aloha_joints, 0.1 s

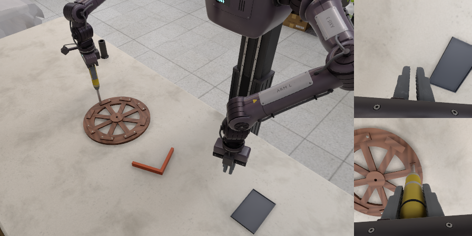R joints 51 65 -64 74 -75 -12 111, 466 -464 954, 0 -1 -100, -30 -95 1, 29. L joints 79 51 -119 99 -53 -12 -24, 406 260 892, 0 0 -100, -35 94 0, 9. Torso joints 894. Base. Camera 950 569 1739, -50 -51 -70, -71 70 -1
[1.380, 0.886, -2.085, 1.728, -0.929, -0.217, -0.413, 0.08, 0.891, 1.134, -1.124, 1.285, -1.313, -0.214, 1.933, 0.27, 0.894, 0.000, 0.000, 0.000]

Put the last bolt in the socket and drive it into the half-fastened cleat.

[1.381, 0.884, -2.085, 1.725, -0.930, -0.215, -0.413, 0.09, 0.887, 1.123, -1.128, 1.264, -1.304, -0.211, 1.921, 0.00, 0.894, 0.000, 0.000, 0.000]
